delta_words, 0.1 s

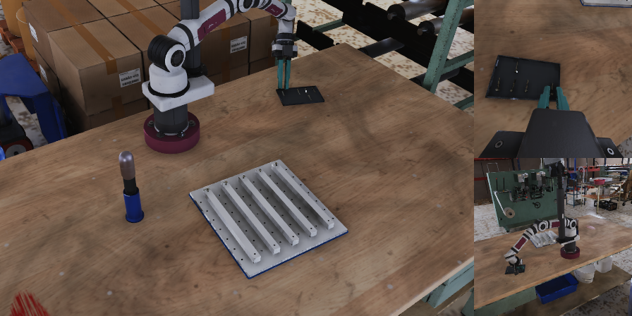R 188 939 1481, -1 80 -60, -98 -14 -17, 12. Camera 968, 2 65 76, 100 -3 0

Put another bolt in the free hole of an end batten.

R down 6 tipaway 0
